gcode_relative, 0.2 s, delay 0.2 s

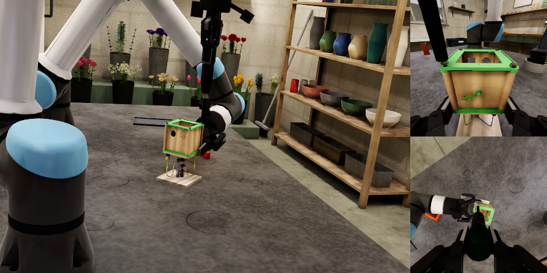R 426 -23 324, -4 -3 -100, -50 -86 4, 34. L 398 -11 82, -66 -70 -26, -73 68 1, 74. Camera 67 -1169 439, 30 92 -26, 95 -28 10

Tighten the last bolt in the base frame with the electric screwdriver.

T1 G91 G1 X0.1 Y0.0 Z-1.2 A0.1 B0.1 C-0.3 S25.9
T2 G91 G1 X0.0 Y0.0 Z0.0 A0.0 B0.0 C0.0 S64.6
